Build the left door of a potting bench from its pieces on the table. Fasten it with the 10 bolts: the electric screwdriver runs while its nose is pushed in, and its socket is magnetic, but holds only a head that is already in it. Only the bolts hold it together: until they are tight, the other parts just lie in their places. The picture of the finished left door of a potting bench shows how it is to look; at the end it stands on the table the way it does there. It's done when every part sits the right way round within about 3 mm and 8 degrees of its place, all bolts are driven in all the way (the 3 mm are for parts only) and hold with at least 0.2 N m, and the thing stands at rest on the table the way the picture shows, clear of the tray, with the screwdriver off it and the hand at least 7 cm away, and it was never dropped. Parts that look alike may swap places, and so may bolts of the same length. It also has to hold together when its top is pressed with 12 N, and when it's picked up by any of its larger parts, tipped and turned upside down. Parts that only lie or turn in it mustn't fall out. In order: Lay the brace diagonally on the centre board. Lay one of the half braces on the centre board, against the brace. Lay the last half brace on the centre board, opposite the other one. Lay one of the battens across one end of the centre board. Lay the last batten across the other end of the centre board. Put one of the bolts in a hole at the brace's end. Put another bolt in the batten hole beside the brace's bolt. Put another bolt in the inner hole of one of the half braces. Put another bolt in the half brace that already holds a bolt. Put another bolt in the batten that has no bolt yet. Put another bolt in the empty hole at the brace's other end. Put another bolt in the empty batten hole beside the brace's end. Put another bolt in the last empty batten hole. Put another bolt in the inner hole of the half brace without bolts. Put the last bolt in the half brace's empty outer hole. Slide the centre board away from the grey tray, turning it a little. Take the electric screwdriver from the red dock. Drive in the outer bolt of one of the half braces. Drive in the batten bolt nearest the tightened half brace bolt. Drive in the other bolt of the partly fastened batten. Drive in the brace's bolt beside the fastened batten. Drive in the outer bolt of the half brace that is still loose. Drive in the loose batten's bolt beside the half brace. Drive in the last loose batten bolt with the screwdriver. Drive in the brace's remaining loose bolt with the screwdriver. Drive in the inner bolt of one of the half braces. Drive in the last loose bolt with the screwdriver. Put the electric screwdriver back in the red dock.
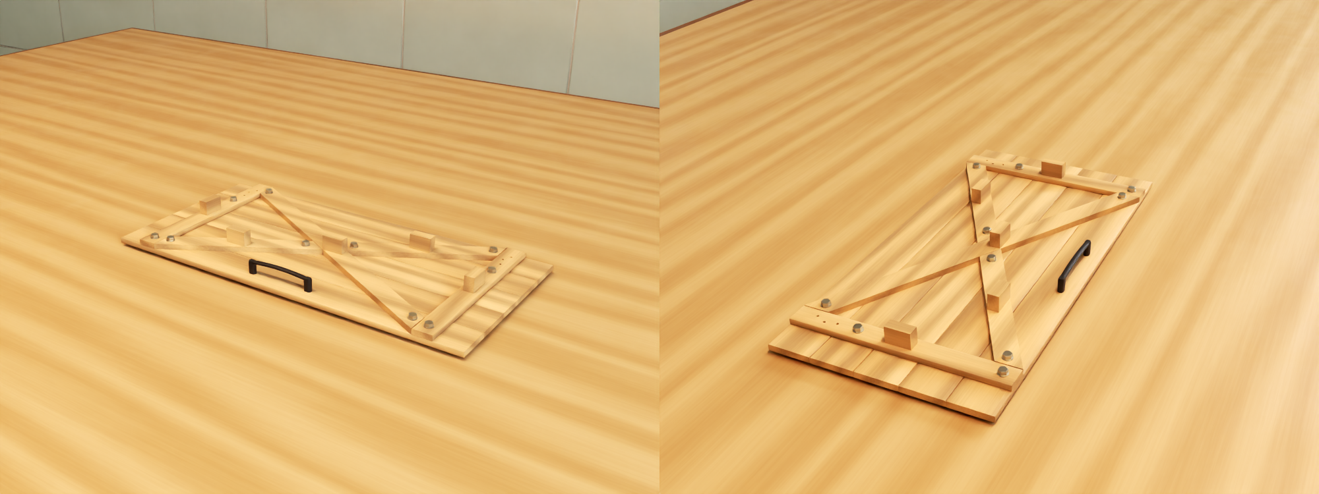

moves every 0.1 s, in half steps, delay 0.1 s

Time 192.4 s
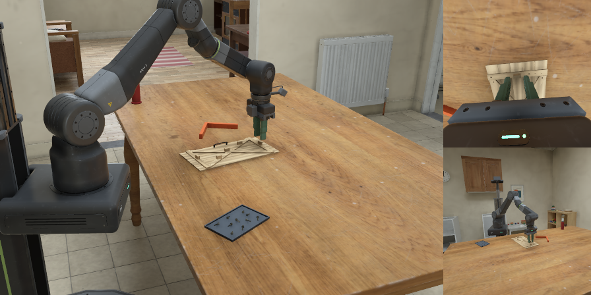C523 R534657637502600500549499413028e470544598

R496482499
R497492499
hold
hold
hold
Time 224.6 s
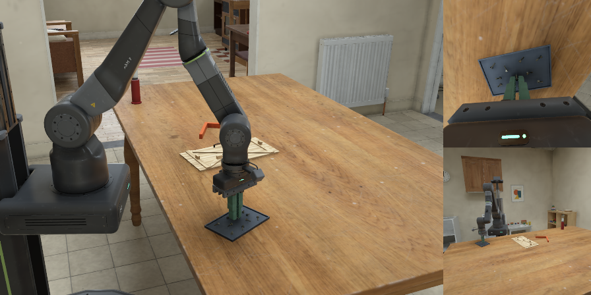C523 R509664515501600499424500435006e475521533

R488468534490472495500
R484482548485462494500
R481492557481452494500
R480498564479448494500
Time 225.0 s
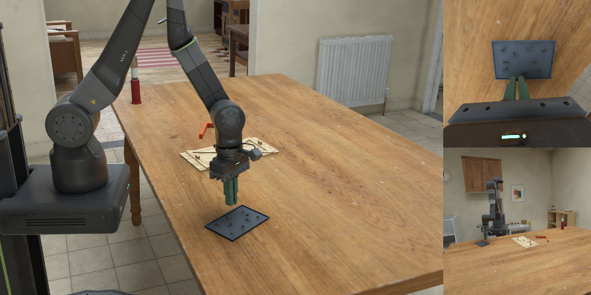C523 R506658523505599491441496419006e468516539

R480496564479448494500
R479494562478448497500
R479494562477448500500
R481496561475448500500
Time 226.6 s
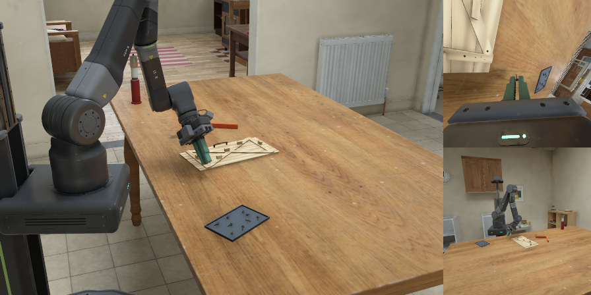C523 R489654578539573443569436466006e447524595

R480496564463464521500
R478496567461466522500
R475496568459468522500
R474494566457468523500
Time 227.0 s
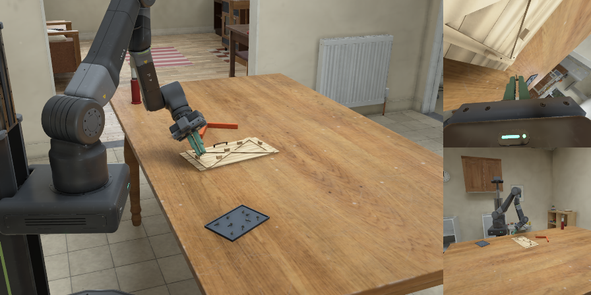C523 R484653593545561435583444504006e438530607

R478492565458470525500
R481492563456472526500
R481494563456476526500
R481496561458478527500
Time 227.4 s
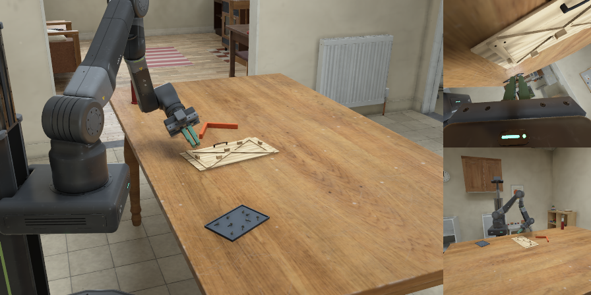C523 R480652607550547427586467538006e430539618

R480496560460480526500
R484506548467482520500
R488518534475486515500
R494526519486492509500
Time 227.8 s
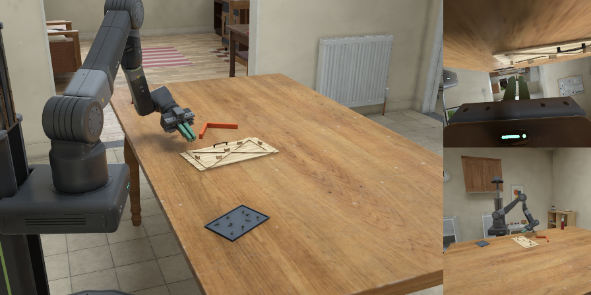C523 R476653619554535423583494555006e425549626

R498528507
R502524499
R501516497500500500500
hold
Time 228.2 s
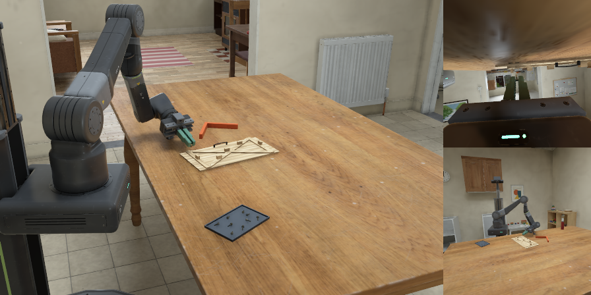C523 R475658621555534423582498557006e424556630

R499502498
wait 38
R502500499
R506502500503500497500
R506506500504502494500
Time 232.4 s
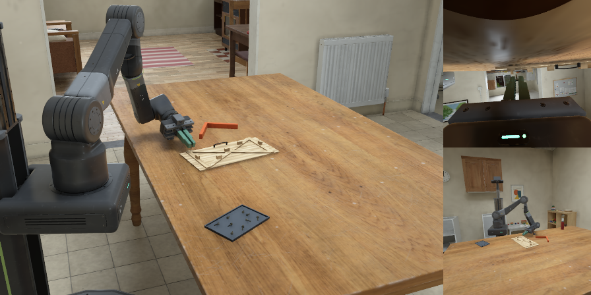C523 R476659621555533423582498557006e425557631

R503508497
R501508497
R502506499
R502504499
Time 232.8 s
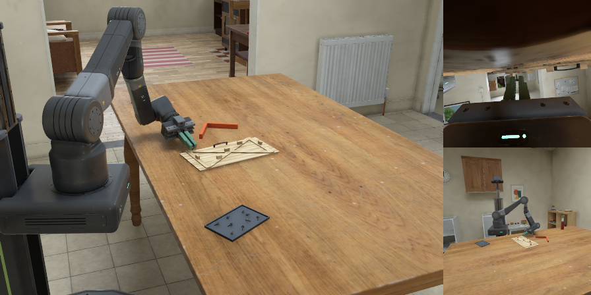C523 R476660621555533423582495557006e425559631

R500502500
R497502499
R496502495
hold
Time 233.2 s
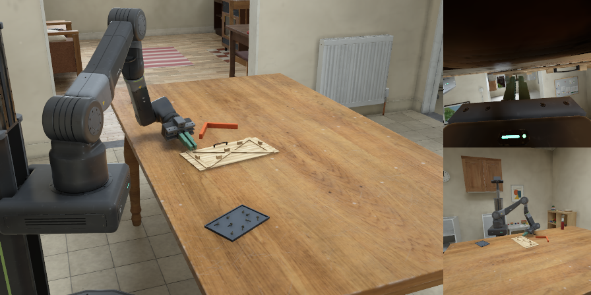C523 R477661621555533423582495557006e425559631

R503500497
hold
R503498501
R501498502
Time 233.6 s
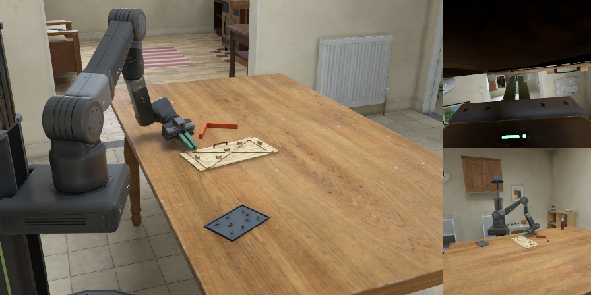C523 R477661621555534423582495557006e426560631

R498500501
R497500497
R498500494
R501498496
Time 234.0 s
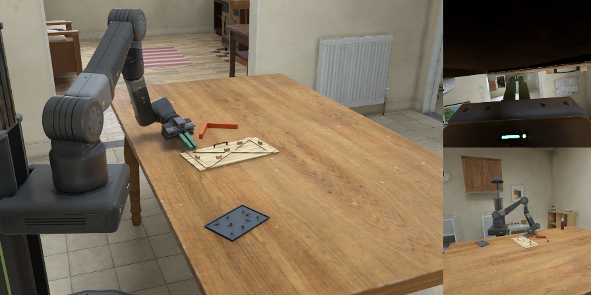C523 R477661621555534423582495557006e425560632

R504498499
R503500501
R500502500
R497502499
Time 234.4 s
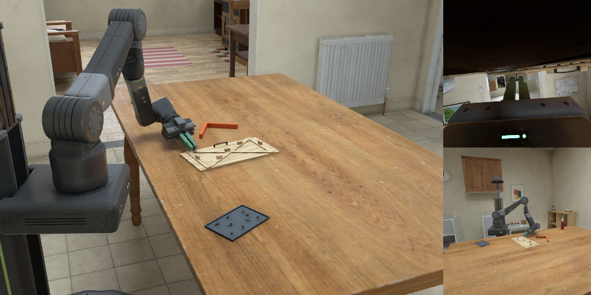C523 R477661621555534423582495557006e426560631

hold
hold
R499500498
hold
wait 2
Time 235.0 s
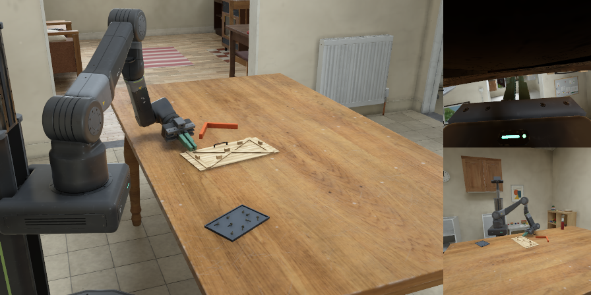C523 R477662621555533423582495557006e426560632

hold
R499500498500500500514
R499500498500500500504
hold
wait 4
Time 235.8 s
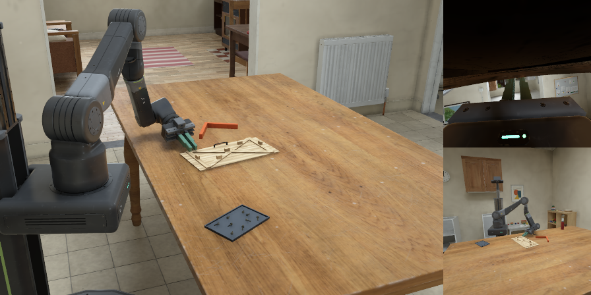C523 R476662621555533423582495557010e426560632

hold
hold
hold
hold
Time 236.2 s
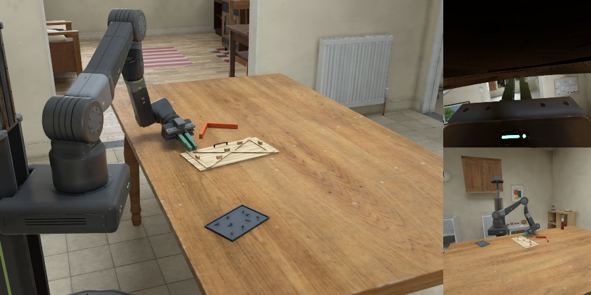C523 R476662621555533423582495557010e426560632

hold
hold
hold
hold
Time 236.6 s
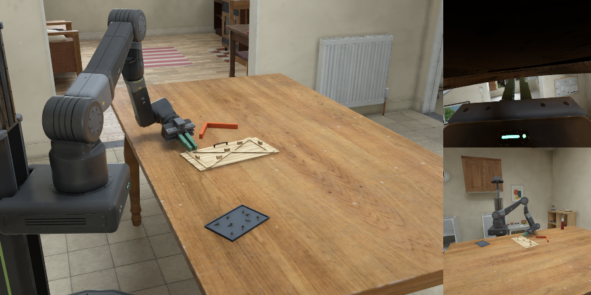C523 R476662621555533423582495557010e426560632

hold
hold
hold
hold
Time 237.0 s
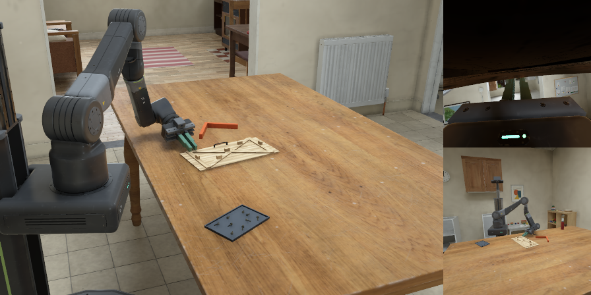C523 R476662621555533423582495557010e426560632

hold
hold
hold
hold
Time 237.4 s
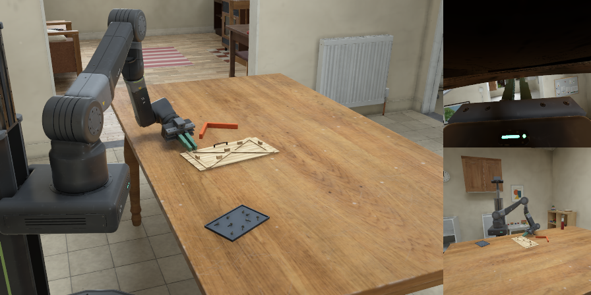C523 R476662621555533423582495557010e426560632

hold
hold
hold
hold
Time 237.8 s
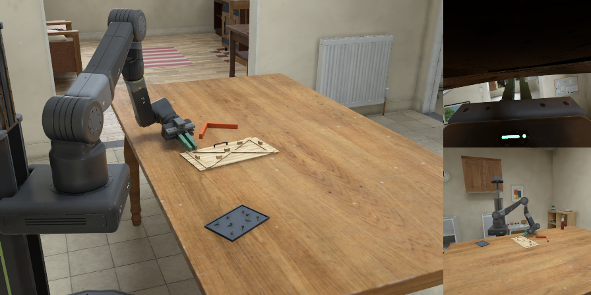C523 R476662621555533423582495557010e426560632

hold
hold
hold
hold
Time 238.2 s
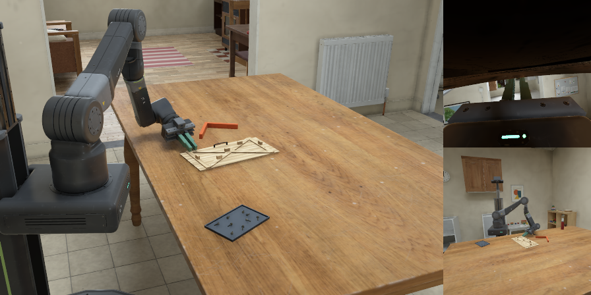C523 R476662621555533423582495557010e426560632

hold
hold
hold
hold
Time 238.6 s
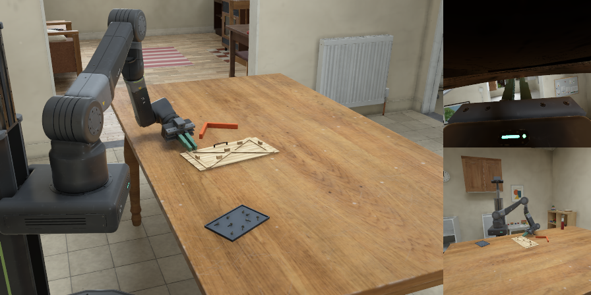C523 R476662621555533423582495557010e426560632

hold
hold
hold
hold
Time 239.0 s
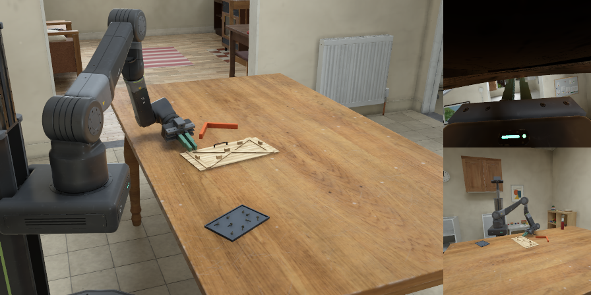C523 R476662621555533423582495557010e426560632

hold
hold
hold
hold
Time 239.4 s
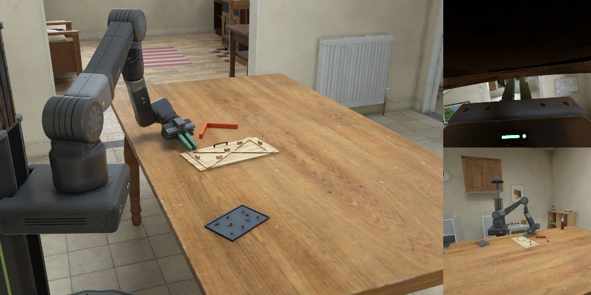C523 R476662621555533423582495557010e426560632

hold
hold
hold
hold
hold
